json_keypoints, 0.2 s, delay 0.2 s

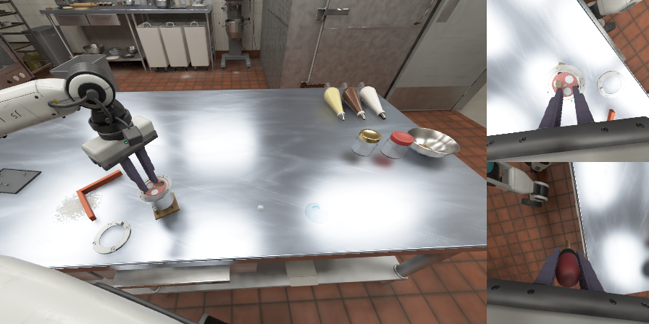R 384 -368 263, 0 1 -100, 100 2 0, 36. L 364 363 108, 0 0 -100, -98 22 0, 22. Base. Head 18 45. Camera 147 25 497, 67 22 -71, 31 -95 0
{"right": {"points": [383.8, -369.0, 383.4, 355.7, -368.7, 263.4, 411.4, -367.9, 263.3]}, "left": {"points": [364.0, 363.0, 228.3, 343.6, 367.5, 108.3, 384.6, 358.2, 108.3]}, "base": [0.0, 0.0, 0.000], "head": [0.315, 0.786]}

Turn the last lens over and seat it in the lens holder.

{"right": {"points": [383.6, -368.8, 384.4, 360.6, -368.5, 264.4, 406.2, -367.8, 264.4]}, "left": {"points": [375.1, 351.1, 250.2, 347.6, 347.4, 131.1, 393.3, 336.1, 130.2]}}
